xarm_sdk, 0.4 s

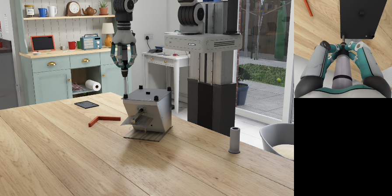R 578 160 341, 3 -1 -100, 31 95 0, 26, tips 0 -20 146, 20 -6 146, 12 17 146, -12 17 146, -19 -5 146. Base. Camera 1339 1481 571, -54 -81 -24, -83 56 -2
arm.set_servo_cartesian([577.8, 159.9, 340.7, -179.9, 1.6, 162.2])
arm.set_gripper_position(137)
arm.move_thumb(0.0, -20.3, 145.6)
arm.move_index(20.0, -5.8, 146.0)
arm.move_middle(12.3, 17.3, 145.8)
arm.move_ring(-11.8, 17.1, 146.4)
arm.move_little(-19.0, -5.4, 145.8)
base.move(0.0, 0.0, 0.0)

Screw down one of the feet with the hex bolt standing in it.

arm.set_servo_cartesian([577.5, 159.8, 340.6, -179.8, 1.5, 162.2])
arm.set_gripper_position(56)
arm.move_thumb(0.0, -8.2, 139.5)
arm.move_index(-4.9, 5.4, 128.9)
arm.move_middle(-4.9, -9.6, 123.8)
arm.move_ring(1.1, 1.0, 135.4)
arm.move_little(12.0, 6.5, 120.9)
base.move(-0.2, 0.0, 0.0)
